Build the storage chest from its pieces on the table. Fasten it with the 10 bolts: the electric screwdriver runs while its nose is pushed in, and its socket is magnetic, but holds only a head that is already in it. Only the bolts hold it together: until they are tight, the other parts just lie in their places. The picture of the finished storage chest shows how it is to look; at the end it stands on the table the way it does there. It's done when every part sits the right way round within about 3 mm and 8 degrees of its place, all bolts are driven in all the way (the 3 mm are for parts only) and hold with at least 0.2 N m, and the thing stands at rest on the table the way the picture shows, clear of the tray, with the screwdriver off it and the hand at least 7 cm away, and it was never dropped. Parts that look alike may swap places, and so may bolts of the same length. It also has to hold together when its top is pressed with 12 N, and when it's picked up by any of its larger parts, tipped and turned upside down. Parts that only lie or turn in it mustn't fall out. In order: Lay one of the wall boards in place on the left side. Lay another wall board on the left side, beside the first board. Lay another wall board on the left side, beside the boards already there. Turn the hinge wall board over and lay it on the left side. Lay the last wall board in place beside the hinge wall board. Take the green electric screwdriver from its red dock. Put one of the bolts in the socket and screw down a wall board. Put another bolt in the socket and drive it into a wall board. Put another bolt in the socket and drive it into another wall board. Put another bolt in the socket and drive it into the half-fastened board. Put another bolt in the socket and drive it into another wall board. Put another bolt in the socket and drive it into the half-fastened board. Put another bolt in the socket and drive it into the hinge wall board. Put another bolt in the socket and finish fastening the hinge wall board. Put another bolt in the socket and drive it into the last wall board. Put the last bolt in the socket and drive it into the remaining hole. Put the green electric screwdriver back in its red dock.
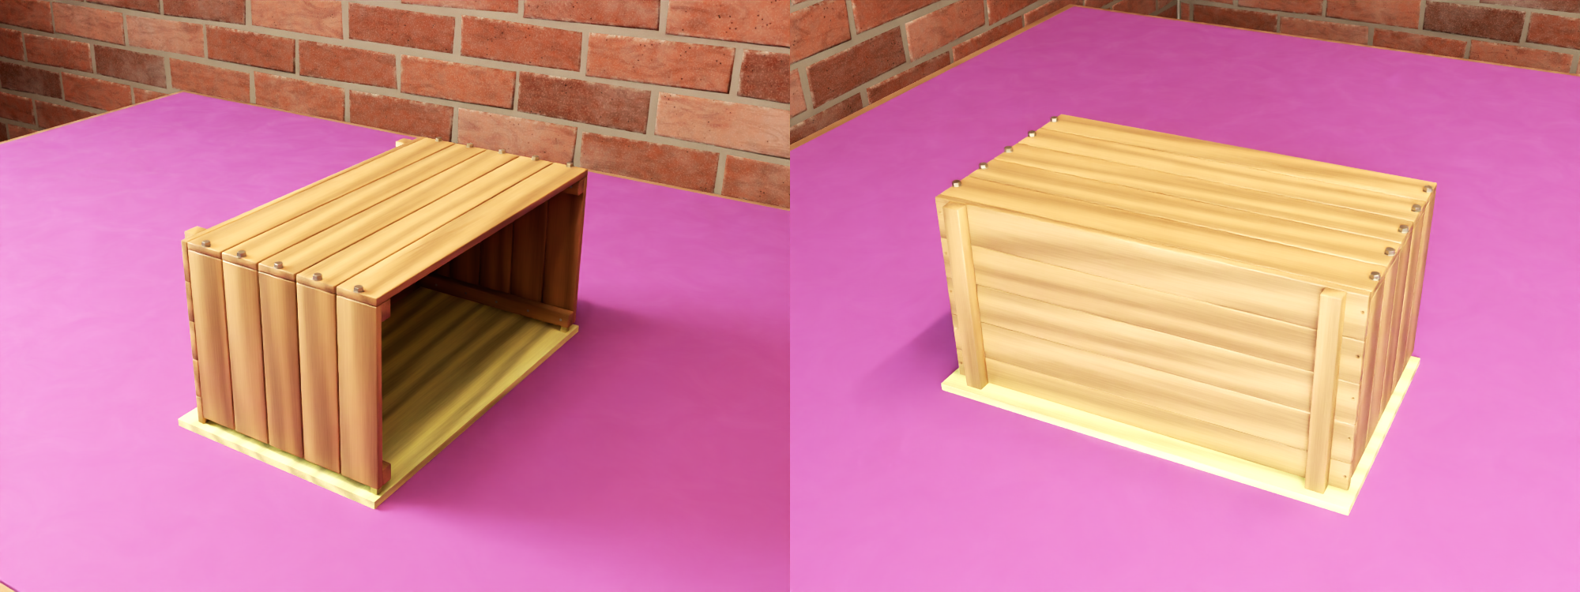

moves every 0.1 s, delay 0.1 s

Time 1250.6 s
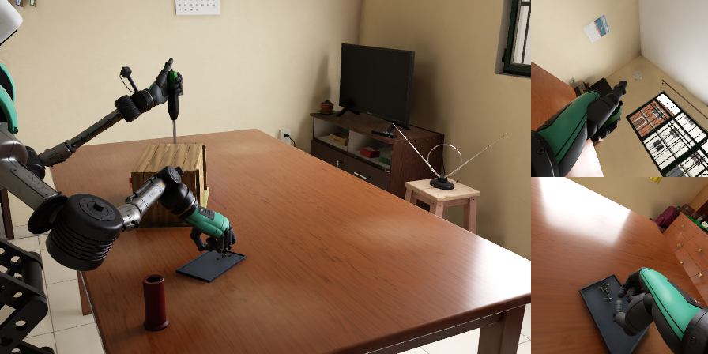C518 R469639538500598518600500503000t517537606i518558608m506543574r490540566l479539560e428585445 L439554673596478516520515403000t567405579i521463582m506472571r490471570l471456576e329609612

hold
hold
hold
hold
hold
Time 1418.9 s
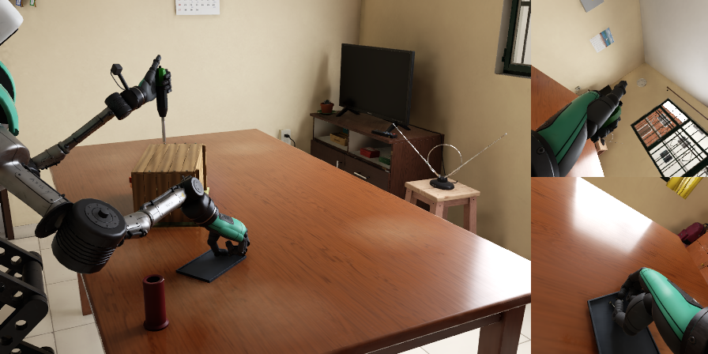C518 R476646547495599517596500526000t518538607i519556608m506544574r490540566l478539560e427590451 L430552674594478524528516405000t567405579i521463582m506472570r490471570l471456576e326611608

Rt500501500i500499500
Rt500501498i500498498r500500499l501500499
Rt500503497i500496497m500500497r500500497l501500498
Rl501500497
Rt501504498i501496498m500500497r500500497
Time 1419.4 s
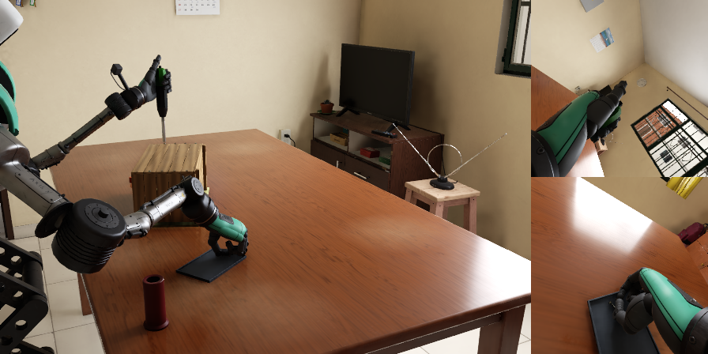C518 R476646547495599517596500526000t518540606i519553607m506544574r490540565l479539559e427590451 L430552674594478524528516405000t567405579i521463582m506472570r490471570l471456576e326611608

Rm500500497r500500497l501500498
Rm500500497r500500497l500500498
Rm500500497r500500497l500500498
Rm500500497r500500497l500500498
R500499498m500500497r500501497l500501498
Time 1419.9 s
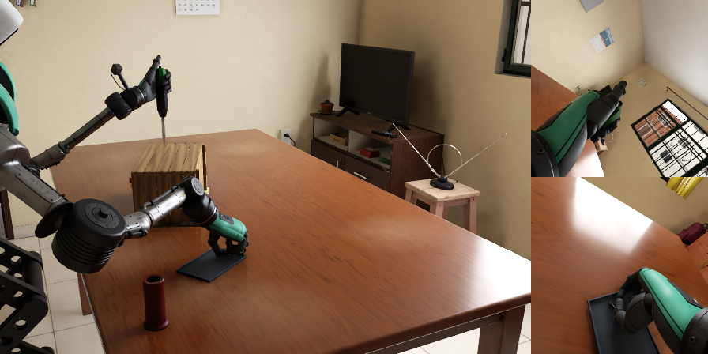C518 R476646547495599517596500526000t518540606i519553608m507544568r490540561l479540555e427590451 L430552674594478524528516405000t567405579i521463582m506472570r490471570l471456576e326611608

R500499497m500500497r500501497l500501498
R500499495501501500500m500500497l500501498
R501499494501502500500r500501498l500501498e501497495
R501499493500504500500m500501498
R501499493500505500500r500501499l500501499
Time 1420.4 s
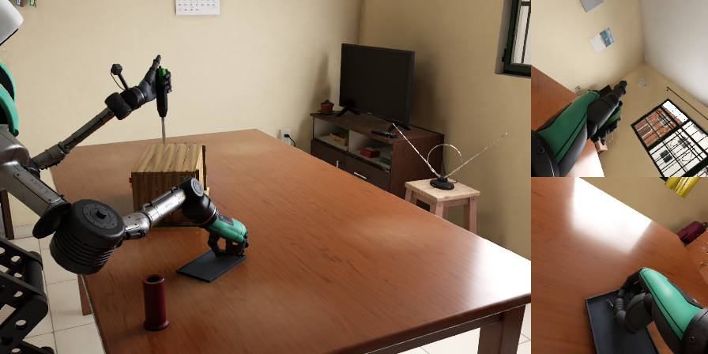C518 R477645545495598517597500525000t518540606i519553608m507544564r490541557l478541552e427589449 L430552674594478524528516405000t567405579i521463582m506472570r490471570l471456576e326611608

R500500493500507500500r500502499
R500500493500508500500
R499499494500508500500
R499499495500507500500t500503498
R499500497500505499500t500501499i500498499
